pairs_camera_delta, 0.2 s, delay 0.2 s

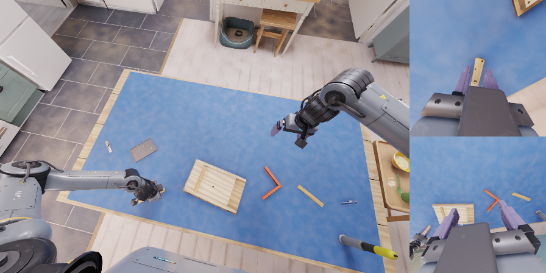R 331 -6 628, 1 36 93, 98 19 -8, 94. L -254 303 849, 0 36 93, 41 85 -33, 34. Base. Camera 933, 0 -36 -93

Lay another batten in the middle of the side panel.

R: position x=+0 y=+0 z=+0 | L: position x=+0 y=+6 z=+16 rotation rx=+0.0 ry=+0.0 rz=-0.1
